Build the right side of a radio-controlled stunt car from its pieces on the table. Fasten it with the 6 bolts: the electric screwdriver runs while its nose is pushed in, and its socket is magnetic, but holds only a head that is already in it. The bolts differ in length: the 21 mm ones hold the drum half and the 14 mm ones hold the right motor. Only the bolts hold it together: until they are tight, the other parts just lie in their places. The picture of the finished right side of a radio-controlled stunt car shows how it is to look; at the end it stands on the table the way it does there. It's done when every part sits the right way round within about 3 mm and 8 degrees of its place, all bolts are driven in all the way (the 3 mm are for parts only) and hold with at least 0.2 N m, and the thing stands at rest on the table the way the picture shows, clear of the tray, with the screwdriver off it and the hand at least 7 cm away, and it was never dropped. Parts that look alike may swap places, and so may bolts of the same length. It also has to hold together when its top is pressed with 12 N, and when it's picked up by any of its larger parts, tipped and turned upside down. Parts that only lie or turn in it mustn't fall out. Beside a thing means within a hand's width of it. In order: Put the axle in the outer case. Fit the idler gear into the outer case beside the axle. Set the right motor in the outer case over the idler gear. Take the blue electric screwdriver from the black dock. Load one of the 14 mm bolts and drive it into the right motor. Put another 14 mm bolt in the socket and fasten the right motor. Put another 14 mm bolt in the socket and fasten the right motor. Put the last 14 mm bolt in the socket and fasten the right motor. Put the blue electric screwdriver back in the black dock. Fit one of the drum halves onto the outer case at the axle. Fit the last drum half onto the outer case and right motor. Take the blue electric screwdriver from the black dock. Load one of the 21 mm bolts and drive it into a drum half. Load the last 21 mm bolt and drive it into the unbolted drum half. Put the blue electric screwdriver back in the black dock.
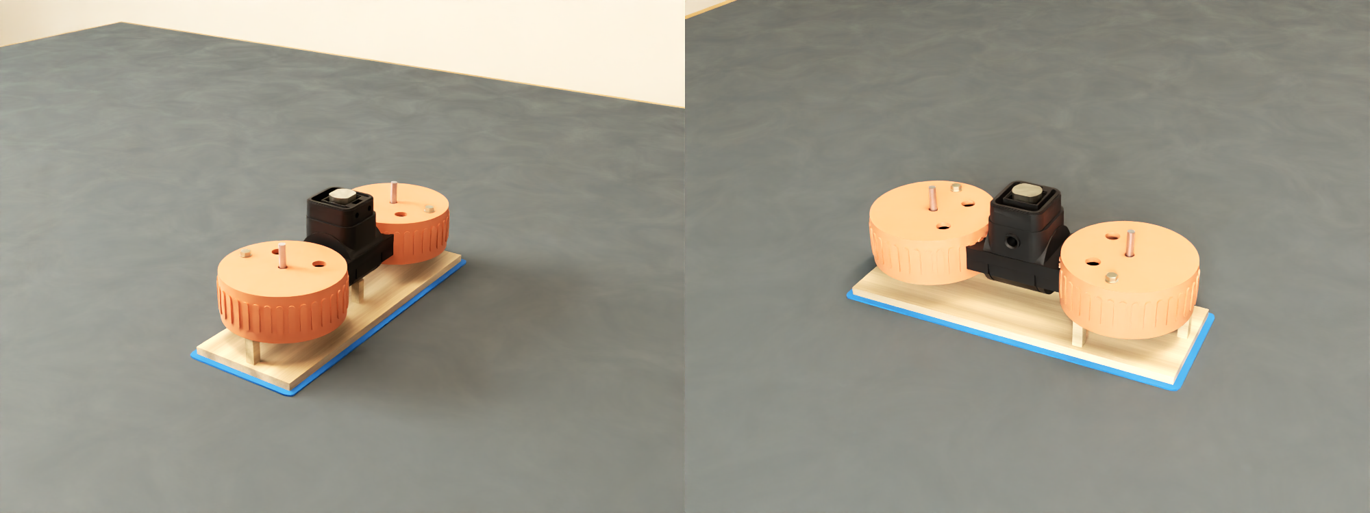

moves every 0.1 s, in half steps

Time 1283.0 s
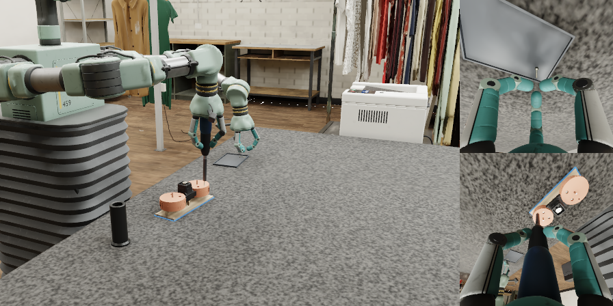C517 R483585566497598519405491529022t500483646i519511646m484510646e426532515 L515627681512599500448506585013t500514632i513493633m488493633e453544720

Rt503521488
Rt503521488
R496496502496500498500t503521488
R495496507492500499500t503521488
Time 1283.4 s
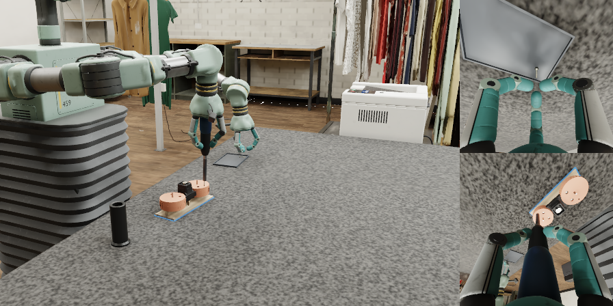C517 R483585566497598518405492529022t500483646i519511646m484510646e426531515 L515627681512599500448506585013t500514632i513493633m488493633e453544720

R493496513490500497500t503521488
R492496515490500497500t503521488
R492496517490500497500t503521488
R492496517490500497500t503521488
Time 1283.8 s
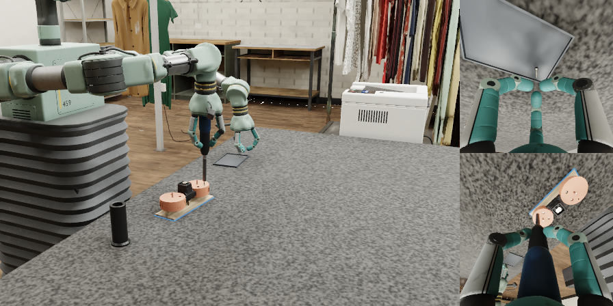C517 R483585568498599512405495529022t500483646i519511646m484510646e427530517 L515627681512599500448506585013t500514632i513493633m488493633e453544720

R494496517488500497500t503521488 L498496498
R494498515488500497500t503521488
R494498517488500497500t503521488
R492498517490500497500t503521488
